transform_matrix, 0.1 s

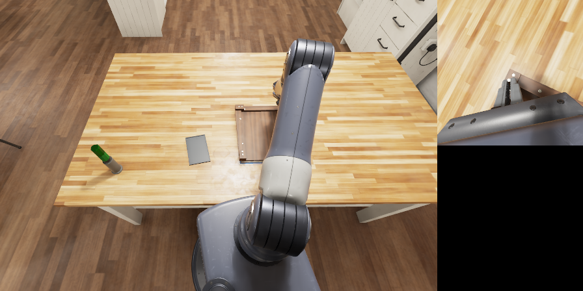R 615 -344 820, 29 -43 -85, -87 -50 -4, 6. Base. Camera 8 138 1581, 50 -11 -86, -22 -98 0
matrix: 0.404 -0.868 0.290 0.615 -0.753 -0.495 -0.433 -0.344 0.519 -0.044 -0.854 0.820; gripper: 0.006
base: 0.000 0.000 0.000

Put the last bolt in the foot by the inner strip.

matrix: 0.404 -0.868 0.288 0.614 -0.753 -0.494 -0.434 -0.344 0.519 -0.042 -0.854 0.818; gripper: 0.000
